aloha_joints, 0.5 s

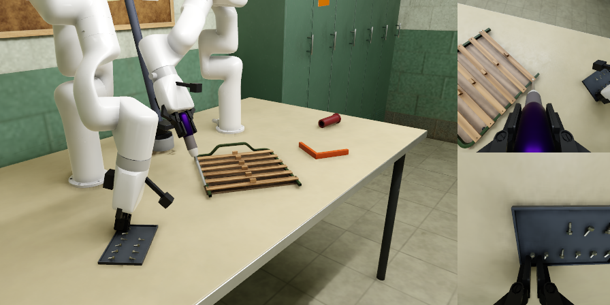R joints 11 8 -20 145 -17 37 -34, 401 -421 31, -18 -19 -96, 64 -77 4, 8. L joints 57 10 14 118 -45 47 110, 327 -146 183, 53 -3 -85, 14 -98 12, 36. Camera 1127 -812 512, -64 68 -37, 73 68 -2
[0.988, 0.179, 0.238, 2.062, -0.784, 0.828, 1.917, 0.41, 0.195, 0.131, -0.352, 2.539, -0.296, 0.651, -0.597, 0.09]

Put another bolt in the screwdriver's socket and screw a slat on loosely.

[0.996, 0.167, 0.247, 2.061, -0.774, 0.847, 1.919, 0.00, 0.193, 0.135, -0.352, 2.538, -0.296, 0.648, -0.598, 0.00]
